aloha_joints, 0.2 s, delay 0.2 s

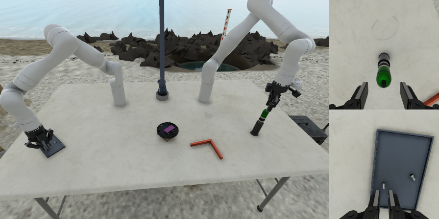R joints -19 50 33 87 -32 53 -63, 484 -663 48, 0 0 -100, -80 59 0, 13. L joints -51 26 -30 93 14 65 137, 442 550 226, 0 0 -100, 86 -50 0, 53. Camera 1085 -98 741, -78 9 -62, 9 100 2
[-0.886, 0.446, -0.527, 1.630, 0.243, 1.134, 2.394, 0.62, -0.340, 0.881, 0.578, 1.515, -0.558, 0.916, -1.107, 0.15]

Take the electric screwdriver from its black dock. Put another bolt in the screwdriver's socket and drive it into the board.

[-0.887, 0.445, -0.527, 1.630, 0.242, 1.134, 2.395, 0.62, -0.344, 0.888, 0.574, 1.514, -0.563, 0.910, -1.103, 0.15]
